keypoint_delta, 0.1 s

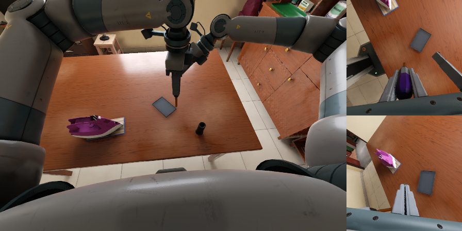R 8 423 459, -65 74 -18, 51 59 63, 2. L 12 369 338, 1 100 -1, 15 0 99, 29. Base. Camera 712, 0 86 50, 100 0 0

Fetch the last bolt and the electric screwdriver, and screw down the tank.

R471534495470459490454453491 L441471517489501489510500508 B500500500
